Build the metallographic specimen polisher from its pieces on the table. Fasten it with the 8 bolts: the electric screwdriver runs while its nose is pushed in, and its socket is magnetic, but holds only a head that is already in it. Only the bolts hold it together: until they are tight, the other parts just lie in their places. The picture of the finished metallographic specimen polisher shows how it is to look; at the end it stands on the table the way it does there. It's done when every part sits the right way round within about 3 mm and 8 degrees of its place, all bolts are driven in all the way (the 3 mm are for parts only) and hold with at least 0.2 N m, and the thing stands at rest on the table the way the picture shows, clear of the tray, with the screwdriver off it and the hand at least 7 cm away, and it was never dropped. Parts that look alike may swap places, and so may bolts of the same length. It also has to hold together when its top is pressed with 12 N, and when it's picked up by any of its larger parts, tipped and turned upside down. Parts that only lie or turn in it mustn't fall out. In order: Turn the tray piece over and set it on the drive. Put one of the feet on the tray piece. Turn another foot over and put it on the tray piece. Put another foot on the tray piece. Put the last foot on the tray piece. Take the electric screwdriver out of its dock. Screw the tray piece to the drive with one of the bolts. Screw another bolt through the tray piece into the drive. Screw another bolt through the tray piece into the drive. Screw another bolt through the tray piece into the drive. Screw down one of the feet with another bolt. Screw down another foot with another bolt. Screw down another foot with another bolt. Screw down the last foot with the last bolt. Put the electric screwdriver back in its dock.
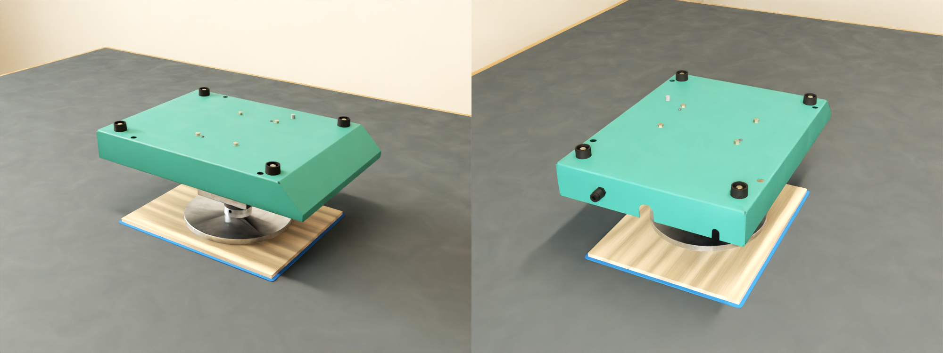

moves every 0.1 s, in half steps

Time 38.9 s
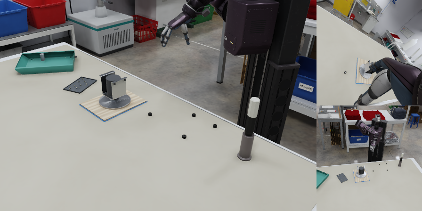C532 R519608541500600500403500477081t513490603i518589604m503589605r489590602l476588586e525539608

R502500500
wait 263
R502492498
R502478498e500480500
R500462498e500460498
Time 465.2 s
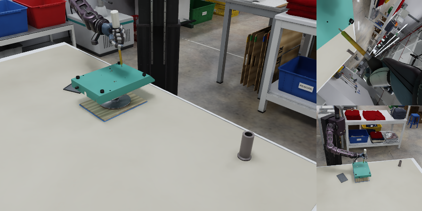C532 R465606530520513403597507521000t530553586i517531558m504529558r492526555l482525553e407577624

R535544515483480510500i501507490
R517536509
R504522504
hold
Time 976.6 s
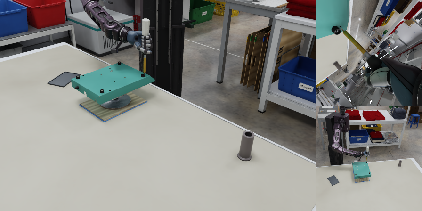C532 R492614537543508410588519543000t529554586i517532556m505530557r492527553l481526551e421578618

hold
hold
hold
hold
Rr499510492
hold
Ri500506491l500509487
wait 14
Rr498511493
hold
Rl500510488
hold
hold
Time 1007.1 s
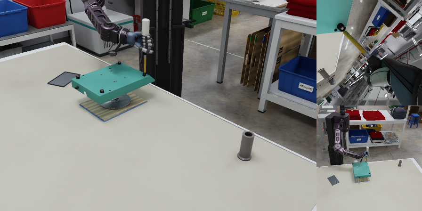C532 R495614538562507422576518562000t529554586i517532556m505530557r493527553l482526551e426583616

Rm499510493
hold
hold
Rl499509488
hold
hold
hold
hold
hold
hold
hold
hold
Rr498510492
hold
hold
hold
hold
hold
hold
Rr499510492
hold
Rm500510493
hold
hold
Rl500509487
hold
hold
hold
hold
hold
hold
Rr499511493
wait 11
Rl500510488
hold
Rr498510492
hold
hold
hold
hold
hold
Rl499509488
hold
hold
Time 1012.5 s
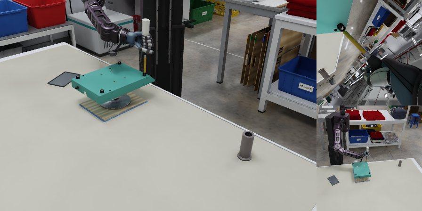C532 R495614538562507422576518562000t529554586i517532556m505530557r492527553l481526551e426583616

R500494502
R500484502
R500482502
Rm499510493
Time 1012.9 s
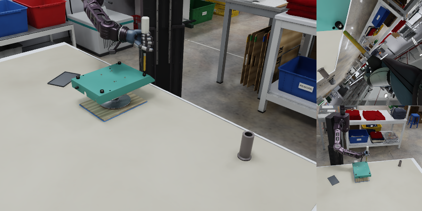C532 R495612538562507422576518562000t529554586i517532556m505530557r492527553l481526551e425582616

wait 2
Rr499511493
R502496502
R502486502
R502472502e500472500
R500460502e502458500
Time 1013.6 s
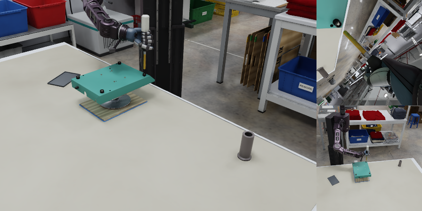C532 R495609538562507422576518562000t529554586i517532556m504530557r492527553l481526552e425580616

R500458502e504456500
R502470504
Ri501506490
Rr499510492
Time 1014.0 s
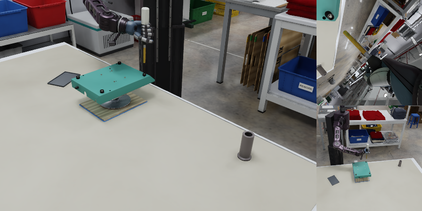C532 R495603538562507422576518562000t529554586i517532556m504530557r492527553l481526552e425574616

Rm500510493l500509487
hold
hold
hold
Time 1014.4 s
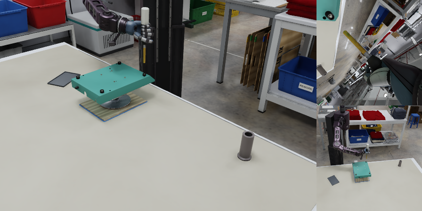C532 R495603538562507422576518562000t529554586i517532556m505530557r493527553l482526551e425574616

B501501499
Ri500506491 B505505497
B510510493
B515515490
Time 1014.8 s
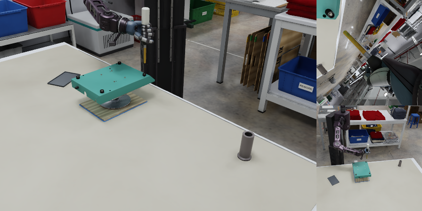C532 R495603537561507421577518561000t529554586i517532556m505530557r493527553l482526551e427574615

B521520487
B526525483
B529529480
B533532478
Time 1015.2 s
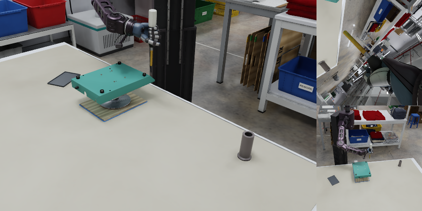C532 R502603529556507418580518557000t529554586i517532556m505530557r493527553l482526551e436574612

B537536476
B541539473
B544542471
Ri500506491 B547544469
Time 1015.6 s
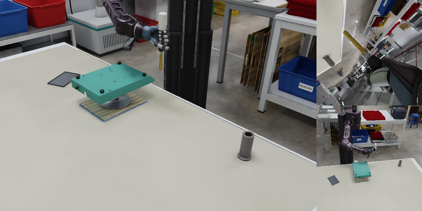C532 R510603519550507414584518551000t529554586i517532556m505530557r493527553l482526551e451574605

B549547468
Rr498511493 B550548467
Rl500510488 B551549466
B553549465
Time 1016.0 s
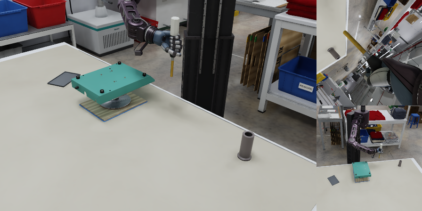C532 R520603502540507409590518541000t529554586i517532556m505530557r492527553l482526551e470574596

B552549466
B551549467
B550548467
B549546468
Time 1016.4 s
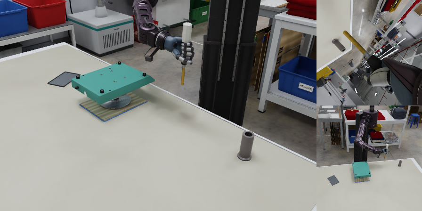C532 R528603485530507405593518531000t529554586i517532556m505530557r492527553l482526552e488574584

B548545469
Rr499510492 B545542471
B542540472
Rl499509488 B538537475
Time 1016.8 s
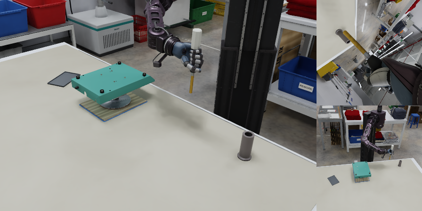C532 R533603470522507403596518523000t529554586i517532556m505530557r492527553l482526552e502574572

B534533477
R502496504 B530529480
B525525483
Ri499506491 B521520486
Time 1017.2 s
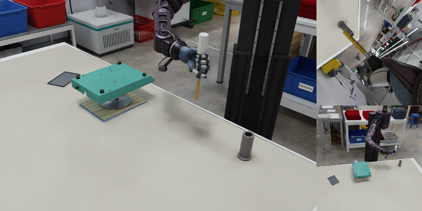C532 R536603461517507402597518518000t529554586i517532556m505530557r492527553l481526551e511574563

B516516489
B511511493
B506506496
Ri500506491
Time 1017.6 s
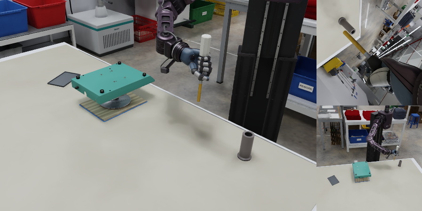C532 R537603456514507401597518515000t529554586i516532556m505530557r492527553l481526551e515574559

hold
hold
hold
Ri501506491
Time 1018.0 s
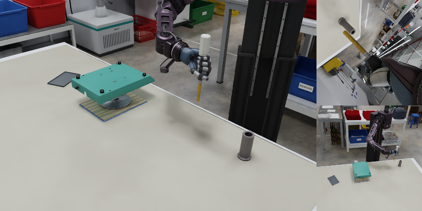C532 R536603457514507401597518515000t529554586i516532556m505530557r492527553l481526551e515574559

hold
hold
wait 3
Rl500509487
hold
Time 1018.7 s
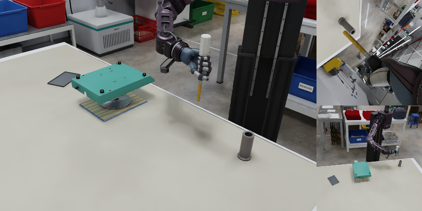C532 R536603457514507401597518515000t529554586i517532556m505530557r492527553l482526551e515574559

hold
hold
hold
hold
hold
hold
Ri500506491
hold
hold
hold
hold
Rr498511493
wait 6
Rl500510488
hold
hold
R512500499500502500500
R530506495500504500500r499510492
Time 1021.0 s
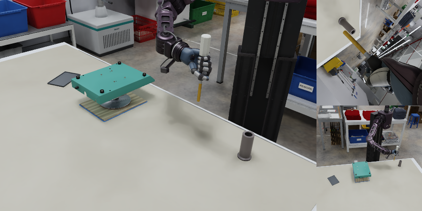C532 R537603457514507401597518515000t529554586i517532556m505530557r492527553l482526552e515574559

R551516489502508500500
R571524484502512502500
R585528480502516502500
R594528477502518500500
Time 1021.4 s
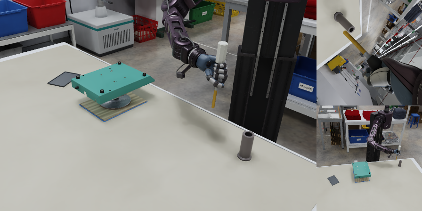C532 R548607453507507401598518508000t529554586i517532556m505530557r492527553l482526552e519579558

R596530477500518500500
R596530477500518500500l499509488
R591530480502516500500
R577528483502514500500
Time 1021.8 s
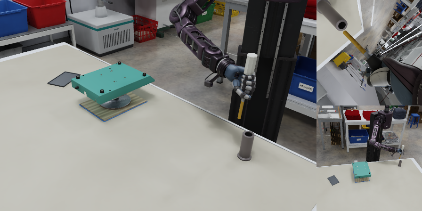C532 R569615448493508401598518494000t529554586i517532556m505530557r492527553l482526552e527587552

R551528489502510500500
R524532496
R506526501
R502512504
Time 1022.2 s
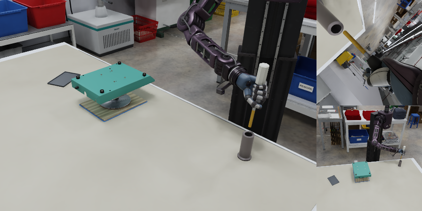C532 R575621446488508401598518490000t529554586i517532556m505530557r492527553l481526551e534592550

hold
hold
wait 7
R502500498
R499512492
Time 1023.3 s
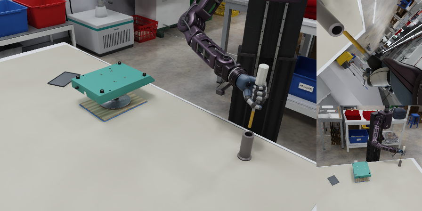C532 R576621446488508401598518490000t529554586i517532556m505530557r492527553l481526551e534593550

R497528484l500509487
R499548488
R500562496
R502566502r499511493
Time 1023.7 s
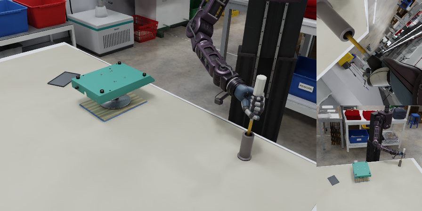C532 R575629444488508401598518490000t529554586i517532556m505530557r492527553l482526551e544599550

R502564502
R502550502
R502536502
R502526502
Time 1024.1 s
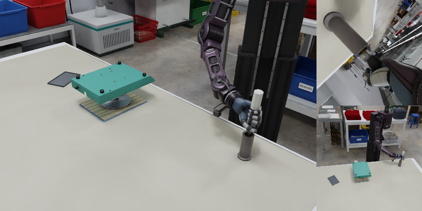C532 R575641444488508401598518490000t529554586i517532556m505530557r493527553l482526551e554603549

R502522500
R502512500
hold
hold
hold
